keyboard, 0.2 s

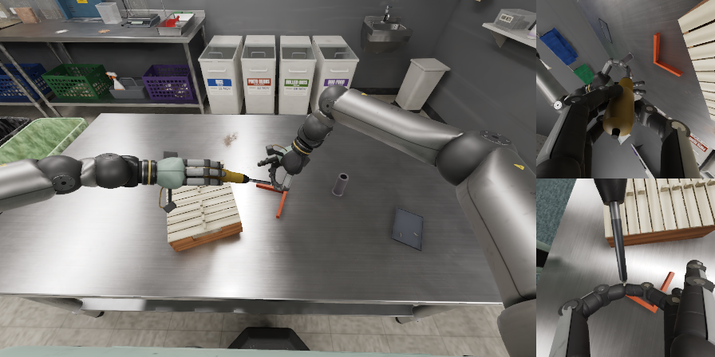R 16 526 439, -51 85 -15, -29 0 96, 0, tips 0 -9 129, 23 89 140, 0 5 130, -23 77 145. L -142 427 388, 86 41 32, -52 71 48, 30, tips 0 19 144, 23 -13 144, 0 -29 146, -23 -14 145. Base. Camera 694, 0 75 66, 100 0 0

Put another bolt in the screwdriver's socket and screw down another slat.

L> d4 f2 w1 x15
